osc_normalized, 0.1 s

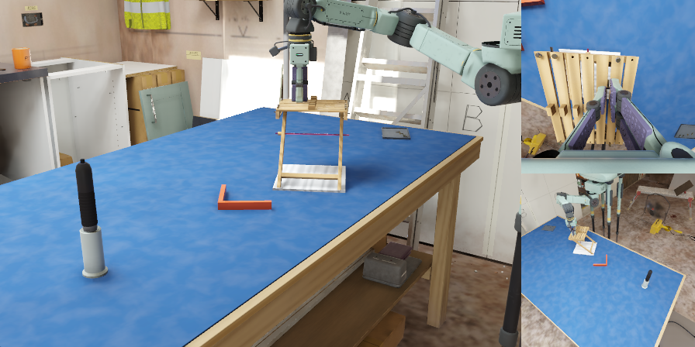R 729 181 222, 0 0 -100, 51 -86 0, 6. Base. Camera -122 1554 529, 56 -77 -32, -81 -58 -1

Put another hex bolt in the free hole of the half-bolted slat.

[0.000, 0.000, 0.000, 0.000, 0.000, 0.000, 0.79, 0.000, 0.000, 0.000]
